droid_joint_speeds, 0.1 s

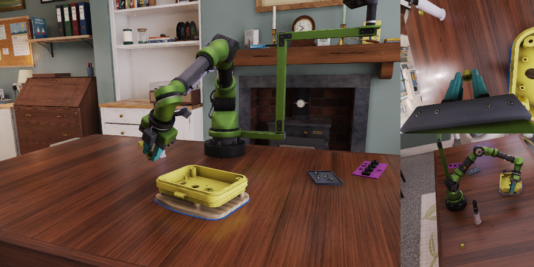R joints -21 49 -31 77 -39 99 -21, 432 -81 105, -39 -49 -78, 7 83 -56, 25. Camera 1210 401 343, -90 -38 -20, -38 92 -2

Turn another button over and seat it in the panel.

[-0.18, -0.13, -0.08, 0.16, 0.26, -0.30, 0.81, 0.79]
